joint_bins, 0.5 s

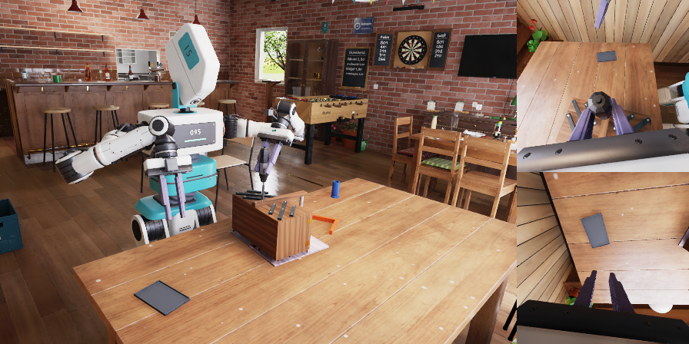R joints 78 54 -55 109 -112 104 -123, 530 -299 1030, 42 -9 -91, 20 98 0, 30. L joints 85 50 -59 109 -75 82 167, 450 101 1077, 15 -56 -82, -97 -26 0, 34. Torso joints 338. Base. Camera 1385 -744 1457, -72 63 -30, 65 76 4

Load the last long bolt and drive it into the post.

128 128 128 128 128 128 128 59 127 128 128 129 127 127 128 48 128 128 128 128
